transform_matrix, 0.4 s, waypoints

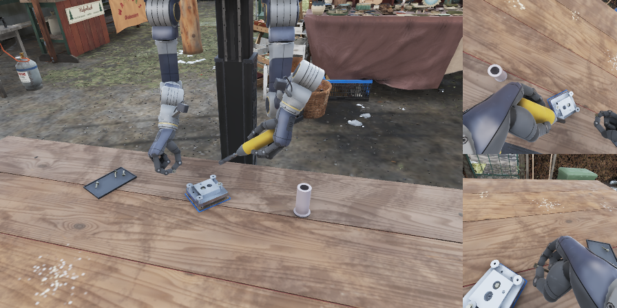R 484 -49 83, 17 44 -88, 83 -55 -11, 0, tips 18 39 105, 19 54 107, 7 45 63, -10 43 56, -22 42 51. L 429 194 182, -7 -82 -57, -62 -41 67, 28, tips 17 -25 125, 23 -67 125, 7 -68 124, -10 -43 56, -22 -42 51. Base. Camera 1216 359 662, -81 -24 -54, -26 96 -4
right matrix: 0.536 0.827 0.170 0.484 0.710 -0.551 0.439 -0.049 0.457 -0.115 -0.882 0.083; gripper: 0.000; thumb: 0.018 0.039 0.105; index: 0.019 0.054 0.107; middle: 0.007 0.045 0.063; ring: -0.010 0.043 0.056; little: -0.022 0.042 0.051
left matrix: 0.781 -0.621 -0.068 0.429 -0.399 -0.411 -0.820 0.194 0.481 0.667 -0.569 0.182; gripper: 0.028; thumb: 0.017 -0.025 0.125; index: 0.023 -0.067 0.125; middle: 0.007 -0.068 0.124; ring: -0.010 -0.043 0.056; little: -0.022 -0.042 0.051
base: 0.000 0.000 0.000

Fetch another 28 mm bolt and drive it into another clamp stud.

right matrix: 0.137 0.991 0.000 0.479 0.845 -0.116 0.522 0.010 0.517 -0.072 -0.853 0.084; thumb: 0.018 0.044 0.103; index: 0.020 0.049 0.105
left matrix: 0.919 -0.377 0.113 0.416 -0.065 -0.429 -0.901 0.229 0.388 0.821 -0.419 0.167; gripper: 0.013; thumb: 0.019 -0.056 0.115; index: 0.021 -0.051 0.119; middle: 0.006 -0.056 0.119; ring: -0.010 -0.042 0.057; little: -0.021 -0.042 0.051
